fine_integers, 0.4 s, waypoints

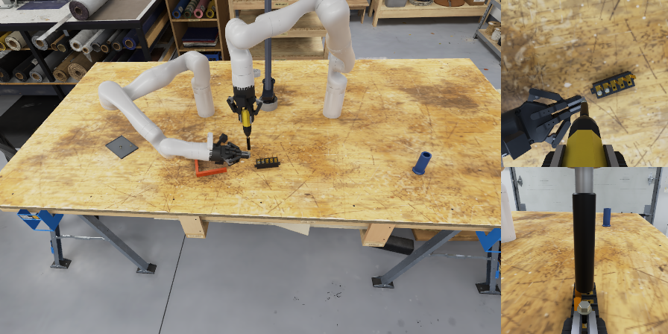R 457 -81 77, -17 95 -25, 99 17 0, 4. L 454 -60 275, 0 0 -100, 17 99 0, 31. Camera 1360 70 965, -68 -10 -73, -8 99 -5
45681,-8143,7662,-12493,-14807,-9637,361,45392,-5957,27454,-2707,-31278,-44,3064

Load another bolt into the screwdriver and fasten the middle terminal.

45680,-8147,7766,-12516,-14824,-9642,0,45436,-6000,26100,-2504,-31295,-36,2091
